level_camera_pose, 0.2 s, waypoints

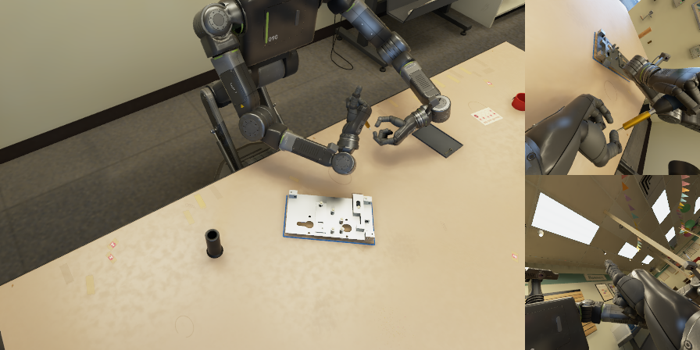R 253 803 1002, -33 -33 89, 77 -63 5, 0, tips 67 94 79, 21 34 70, 5 29 65, -11 25 61, -27 39 74. L 365 968 1006, -94 11 32, 24 -47 85, 5, tips 18 -32 107, 18 -62 108, 6 -43 74, -10 -40 66, -21 -39 60. Base. Camera 1057, 0 77 64, 100 0 0
R563701500467467589577437505000t500500500i500500500m500500500r500500500l500500500 L591742502406511532524453585005t500500500i500500500m500500500r500500500l500500500 B500500500

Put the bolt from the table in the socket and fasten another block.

R563701500467468589577436505000t498501501i500501496m500503494r500502495l500500497 L592740502406513532523454586005t500501500
